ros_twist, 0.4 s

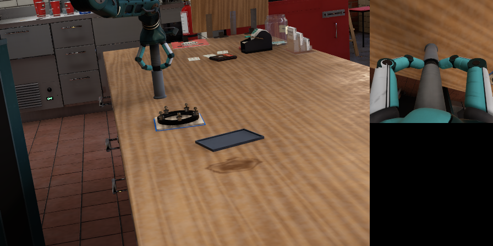R 191 562 862, 0 0 -100, 36 -93 0, 34, tips 0 -25 136, 22 13 136, -22 13 136. Base. Camera 995 -1219 1194, -36 89 -27, 93 35 -11

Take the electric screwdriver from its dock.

twist: {linear: {x: 0.000, y: 0.000, z: 0.000}, angular: {x: 0.00, y: 0.00, z: 0.00}}
gripper: {position: 0.012}
thumb: {thumb_x: 0.000, thumb_y: 0.024, thumb_z: -0.014}
index: {index_x: -0.035, index_y: -0.021, index_z: -0.022}
middle: {middle_x: 0.033, middle_y: -0.019, middle_z: -0.022}
cmd_vel: {linear: {x: 0.000, y: 0.000}, angular: {z: 0.000}}
